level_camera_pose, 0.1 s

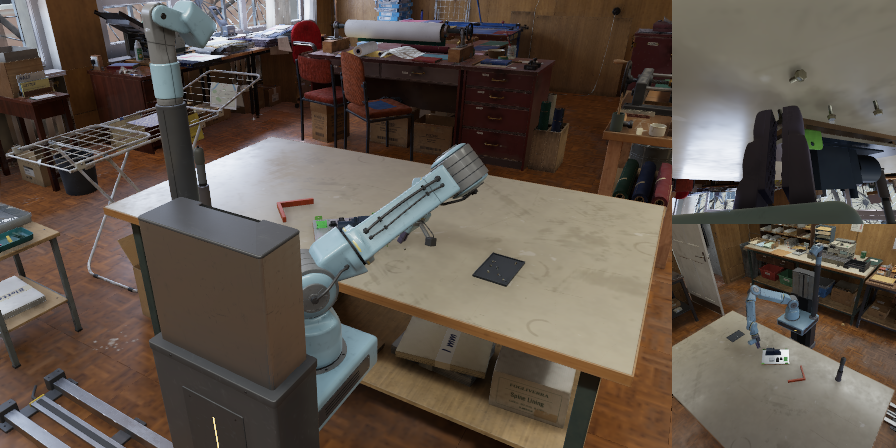R 183 757 1431, -27 91 32, -68 6 -73, 6. Base. Camera 1543, -1 44 90, 100 2 0
R546689608473591532432506427006 B500500500

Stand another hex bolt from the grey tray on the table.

R545690608472590533431506427000
